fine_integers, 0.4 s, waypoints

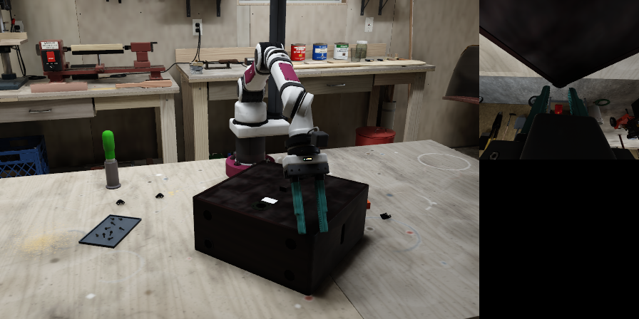R 669 -71 154, 53 -5 -85, 10 100 0, 31. Camera 1333 -389 553, -91 24 -34, 26 97 0
66889,-7109,15417,1260,25818,-358,3110

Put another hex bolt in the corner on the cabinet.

65913,-8619,19540,54,26025,-712,3410
